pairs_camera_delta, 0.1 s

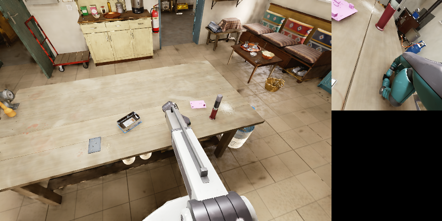R 132 119 1110, 0 69 73, 99 10 -10, 0, tips 18 36 104, 19 58 103, 7 33 75, -8 29 68, -17 30 60. Base. Camera 905, 0 -68 -73

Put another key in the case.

position x=-36 y=-13 z=-9 rotation rx=-0.4 ry=-3.1 rz=-3.4 grip=+1 thumb thumb_x=+0 thumb_y=+3 thumb_z=-1 index index_x=+0 index_y=-3 index_z=-1 middle middle_x=+0 middle_y=+0 middle_z=+1 ring ring_x=+0 ring_y=+0 ring_z=-2 little little_x=+1 little_y=+0 little_z=+1 | base forward=+0 left=+0 turn_left=+0.0
